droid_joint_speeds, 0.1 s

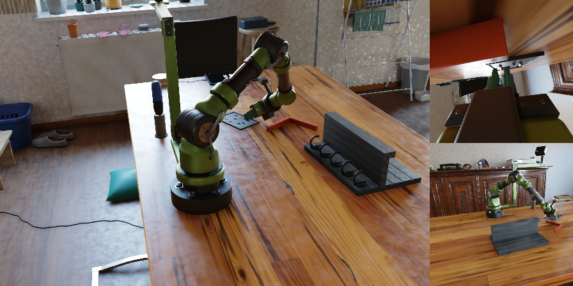R joints -25 55 23 89 42 51 42, 278 468 788, -39 71 -59, -88 -48 0, 13. Camera -171 -1057 1447, 18 88 -44, 97 -22 -4

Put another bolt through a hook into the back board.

[0.02, 0.02, 0.00, 0.01, 0.00, 0.00, -0.03, 0.86]
